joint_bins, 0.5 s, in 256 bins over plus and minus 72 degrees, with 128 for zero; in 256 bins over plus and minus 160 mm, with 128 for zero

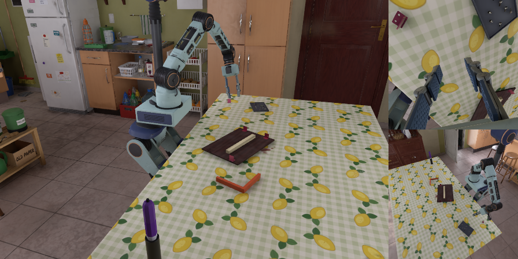R joints -60 40 13 91 -31 68 1, 293 409 93, 25 -34 -91, 96 0 26, 48. Torso joints 279. Base. Camera 674 -1381 726, -31 85 -43, 94 33 -3

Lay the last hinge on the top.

111 162 134 79 118 165 87 89 128 128 128 128
